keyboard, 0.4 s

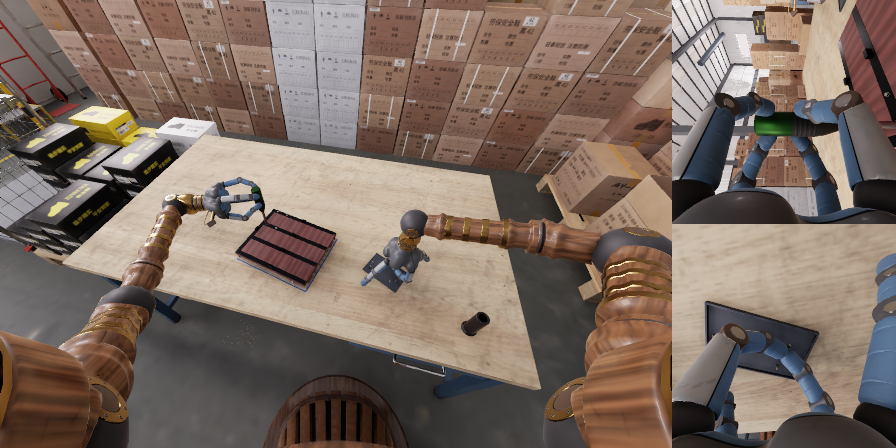R 226 816 446, 0 100 0, 37 0 -93, 0, tips 0 -8 162, 134 0 167, 0 8 162, -135 0 167. L -295 630 654, 99 1 17, 12 69 -71, 40, tips 0 31 177, 31 1 177, -1 -29 177, -29 -2 177. Base. Head 0 50. Camera 835, 0 77 64, 100 0 0

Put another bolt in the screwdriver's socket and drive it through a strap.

L> a1 f2 s1 x15
